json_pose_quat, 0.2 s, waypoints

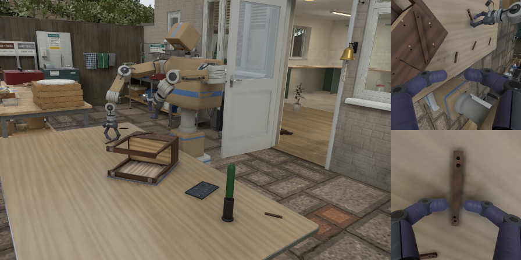R 447 -257 7, 0 0 -100, 49 -87 0, 21, tips 0 -19 130, 0 19 131. L 382 178 281, 0 -71 -71, -10 -70 70, 23, tips 0 20 130, 0 -20 131. Base. Camera 1138 1615 654, -57 -77 -28, -81 59 4
{"right": {"position": [0.447, -0.257, 0.007], "rotation": [0.001, -0.968, -0.251, -0.002], "gripper": 0.021, "thumb": [0.000, -0.019, 0.130], "index": [0.000, 0.019, 0.131]}, "left": {"position": [0.382, 0.178, 0.281], "rotation": [0.382, 0.923, -0.045, 0.019], "gripper": 0.023, "thumb": [0.000, 0.020, 0.130], "index": [0.000, -0.020, 0.131]}, "base": [0.000, 0.000, 0.000]}

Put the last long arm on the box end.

{"right": {"position": [0.444, -0.260, 0.001], "thumb": [0.000, -0.020, 0.131], "index": [0.000, 0.018, 0.131]}, "left": {"rotation": [0.381, 0.923, -0.044, 0.019], "gripper": 0.022, "thumb": [0.000, 0.019, 0.130]}}
